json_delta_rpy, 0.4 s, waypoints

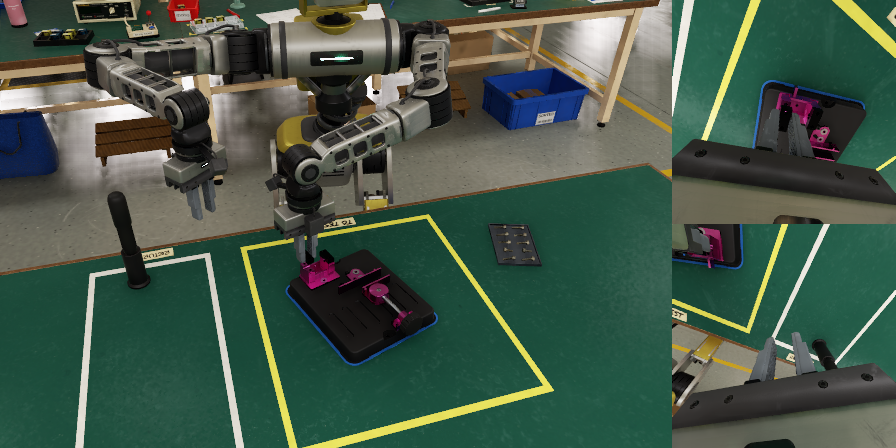R 440 -290 203, 0 0 -100, 74 -67 0, 23. L 463 -98 95, 0 0 -100, -47 88 0, 14. Base. Camera 1365 -127 841, -80 8 -60, 10 99 0

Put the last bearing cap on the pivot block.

{"right": {"position": {"x": -0.2, "y": 0.2, "z": 0.1}}, "left": {"position": {"x": 0.6, "y": 1.2, "z": -4.8}, "rotation": {"roll": 0.0, "pitch": 0.4, "yaw": -0.3}, "grip": 0.00}, "base": {"forward": 0.0, "left": 0.1, "turn_left": 0.0}}
